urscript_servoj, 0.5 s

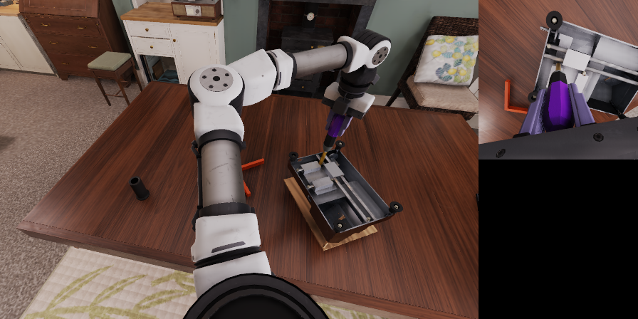R joints -25 105 91 82 75 91 -26, 793 -167 271, 0 0 -100, -52 -86 0, 29. Torso joints 664. Base. Head 11 48. Camera 247 15 694, 66 13 -74, 19 -98 0
servoj([-0.4396, 1.8353, 1.5875, 1.4368, 1.3090, 1.5906, -0.4525])
rq_move(188)
set_torso([0.664])
set_base([0.000, 0.000, 0.0000])
set_head([0.1889, 0.8388])

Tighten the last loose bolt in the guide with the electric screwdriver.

servoj([-0.4395, 1.8291, 1.5935, 1.4375, 1.3146, 1.5833, -0.4517])
rq_move(216)
set_base([0.000, 0.000, -0.0001])
